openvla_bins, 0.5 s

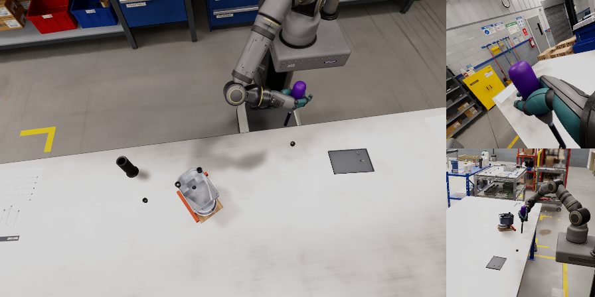R 246 -173 761, 78 -41 48, 61 70 -38, 0, tips 13 42 102, 17 66 106, 3 44 104. Base. Camera 870, -4 -46 -89

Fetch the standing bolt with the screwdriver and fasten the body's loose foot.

160 157 169 128 110 90 0 128 128 128 128 128 128 128 128 128 128 128 128
